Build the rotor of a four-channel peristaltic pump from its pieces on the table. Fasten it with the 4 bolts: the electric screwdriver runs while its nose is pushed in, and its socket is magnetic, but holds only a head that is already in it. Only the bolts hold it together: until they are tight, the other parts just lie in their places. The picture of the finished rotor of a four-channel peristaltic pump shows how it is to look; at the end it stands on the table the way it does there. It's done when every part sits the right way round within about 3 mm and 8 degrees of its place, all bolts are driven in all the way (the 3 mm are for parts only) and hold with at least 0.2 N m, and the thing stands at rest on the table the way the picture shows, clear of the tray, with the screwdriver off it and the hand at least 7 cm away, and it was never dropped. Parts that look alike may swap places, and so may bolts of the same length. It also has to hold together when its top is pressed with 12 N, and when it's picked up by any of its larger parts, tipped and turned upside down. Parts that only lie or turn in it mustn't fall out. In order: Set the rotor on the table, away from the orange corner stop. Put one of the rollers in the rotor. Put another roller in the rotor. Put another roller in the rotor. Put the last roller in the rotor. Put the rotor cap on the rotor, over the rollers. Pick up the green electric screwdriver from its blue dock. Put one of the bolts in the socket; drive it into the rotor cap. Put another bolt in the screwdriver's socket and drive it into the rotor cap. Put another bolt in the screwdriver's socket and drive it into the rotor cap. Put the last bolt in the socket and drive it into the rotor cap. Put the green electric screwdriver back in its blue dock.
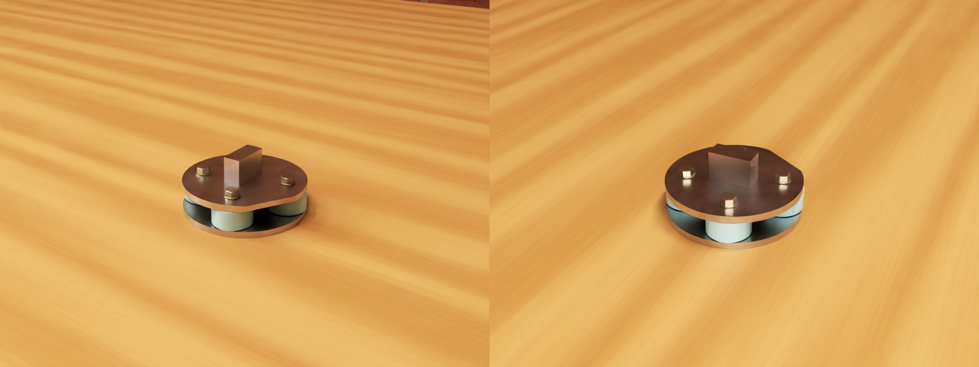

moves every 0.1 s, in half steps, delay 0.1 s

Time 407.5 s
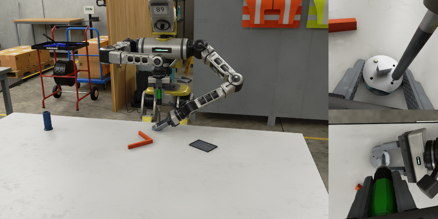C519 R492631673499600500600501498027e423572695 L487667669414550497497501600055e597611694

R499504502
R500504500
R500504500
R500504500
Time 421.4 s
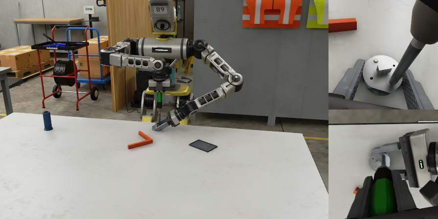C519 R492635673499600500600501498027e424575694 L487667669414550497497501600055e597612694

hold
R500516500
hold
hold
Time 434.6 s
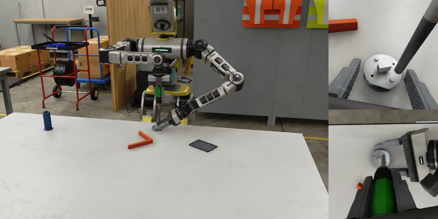C519 R491627674499600499600501498027e421571695 L490664670414550497497500600066e601608695

R460460512 L552462500498500499493
R457462515 L557468493493504496500
R461468515 L559474481486510491486
R472476510 L555486466474516483500
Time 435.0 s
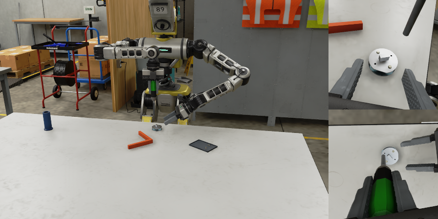C519 R483619676500600499600500498027e413568699 L502657668415552497499504600046e610601700

R482486505 L549496453466520476483
R491492503 L542504442461524472500
L540508435456526469489
L540510435456528469500
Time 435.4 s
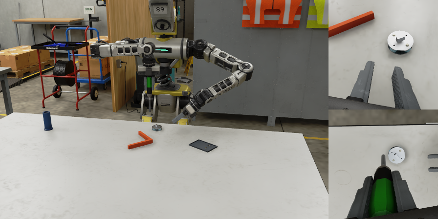C519 R479616678499600500600501498027e411567700 L512656658425566494518529594017e610596698

L541510433458530467497
L541508433461534466500
L540508435463534467500
L542508436465536465500
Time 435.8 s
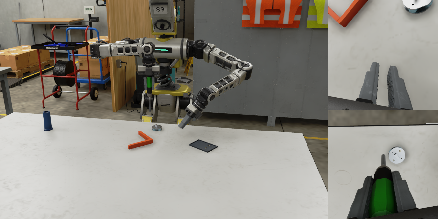C519 R479616678499600500600501498027e411567700 L521658643441580487548547574014e607595694

L542506436466536463500
L543506434468536462500e478486472
L543506434470538463500
L541506433473540462500
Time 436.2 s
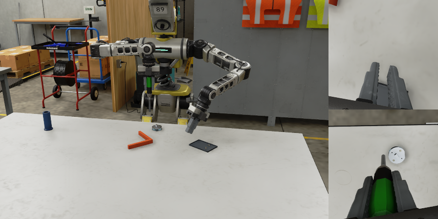C519 R479616678499600500600501498027e411567700 L531659629460589480578545544014e602593688

L542506436475540460500
L542506436478542459500
L540504435480542460500
L536502440483538463500
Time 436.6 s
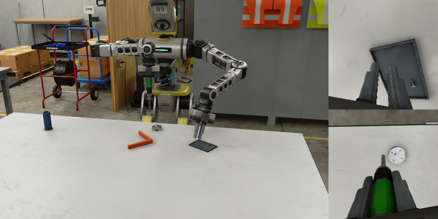C519 R479616678499600500600501498027e411567700 L539661616478594474595527514014e597592683

L532500447486532466500
L525500462489524475500
L516500476492514485500
L509500490496506492500
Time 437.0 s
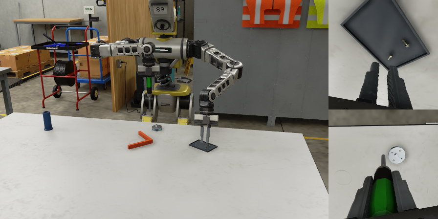C519 R479616678499600500600501498027e411567700 L546661604494594467599502487014e590590678

hold
L500500500
hold
hold
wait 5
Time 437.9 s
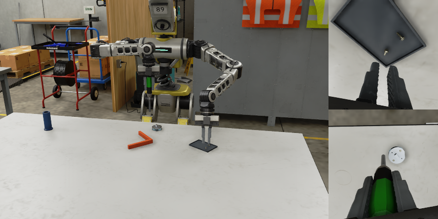C519 R479616678499600500600501498027e411567700 L547661603496594466599499486014e590590678

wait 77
L500500500500500500503
L500502500498502499500
L498506499498504499493
L500514500500504500500
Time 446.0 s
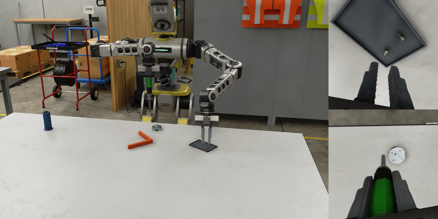C519 R479616678499600500600501498027e411567700 L547661603495594465599499484015e590591678

L498520499500506500494
L497522501500506500500
L499520502500506500500
L500516500
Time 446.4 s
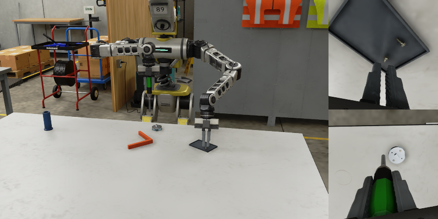C519 R479616678499600500600501498027e411567700 L546665603494594466598499481009e590592678

L500514500500502500500
hold
L501504503
hold
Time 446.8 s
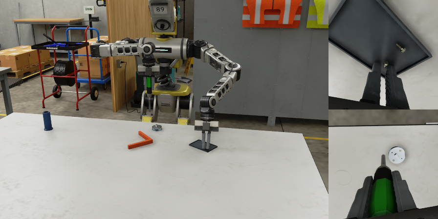C519 R479616678499600500600501498027e411567700 L546668604494594466598499479009e589593678

L500502500
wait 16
L500502500500500500497
hold
hold
hold
hold
hold
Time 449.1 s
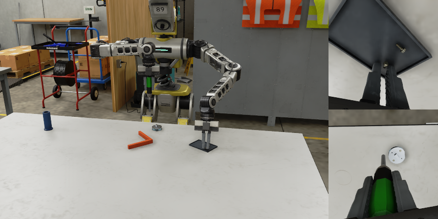C519 R479616678499600500600501498027e411567700 L546668604494594466598499479002e589593678

L500502500500500500497
hold
hold
L500502500500500500504
hold
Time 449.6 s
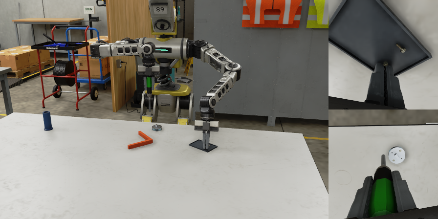C519 R479616678499600500600501498027e411567700 L546668604494594466598499479002e589593678

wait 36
L500500500
L500494500
L500486500
L497476503501498503500
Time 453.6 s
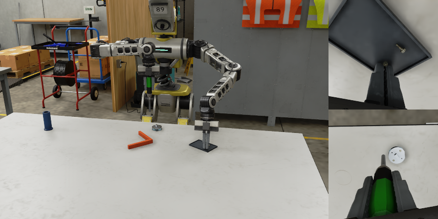C519 R479616678499600500600501498027e411567700 L546667604494594466598499479002e590593679

L492472510504494508500
L484474522508486515500
L476480534512476523500
L467488550515468530500
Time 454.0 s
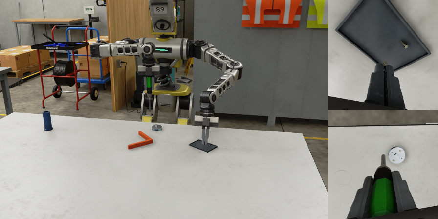C519 R479616678499600500600501498027e411567700 L544662606490594468599505485002e592591679

L462494559518462535500
L459498562519460538500
L457498560519460538500
L457500560522460537500
